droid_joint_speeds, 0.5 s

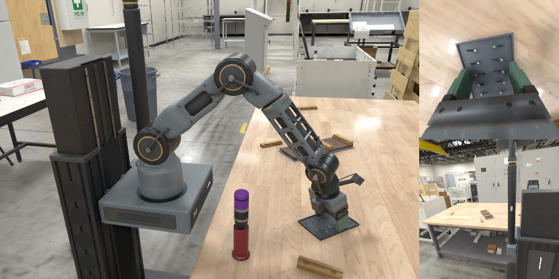R joints 2 42 100 27 26 115, 576 22 20, 24 20 -95, 63 -77 0, 73. Torso joints 432. Base. Camera 433 -851 616, -23 90 -38, 97 23 -3

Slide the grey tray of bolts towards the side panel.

[-0.05, -0.09, 0.09, 0.01, 0.02, -0.06, 0.15, 0.001, 0.000, 0.000, 0.000]
